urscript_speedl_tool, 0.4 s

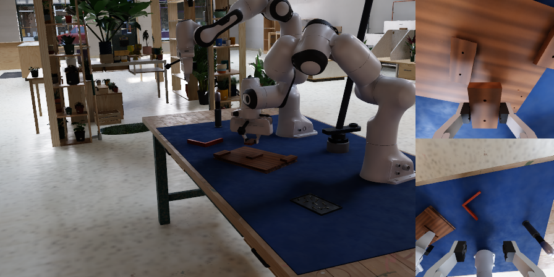R -115 280 2209, 0 100 0, -15 0 99, 50. L 180 533 1920, 1 100 0, -85 1 53, 36. Camera 610, -1 26 97, 100 3 0

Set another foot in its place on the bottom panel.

speedl(in_tool([0.000, 0.000, 0.000, 0.00, 0.00, 0.00]), a=5) # right
rq_move(95) # right
speedl(in_tool([-0.087, 0.076, 0.012, 0.00, -0.01, 0.50]), a=5) # left
rq_move(159) # left
